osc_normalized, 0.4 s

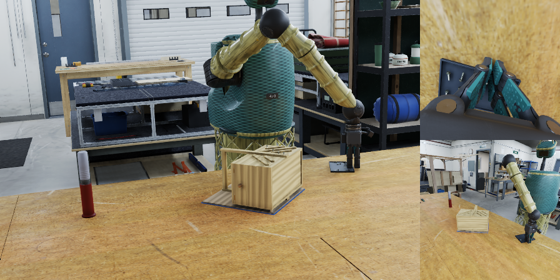R 584 204 21, 0 2 -100, 91 -42 0, 6. Base. Camera 2424 -895 626, -94 25 -22, 26 96 -5

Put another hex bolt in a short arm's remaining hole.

[0.016, -0.034, 0.107, 0.025, -0.023, -0.015, 0.99, 0.000, 0.000, 0.000]
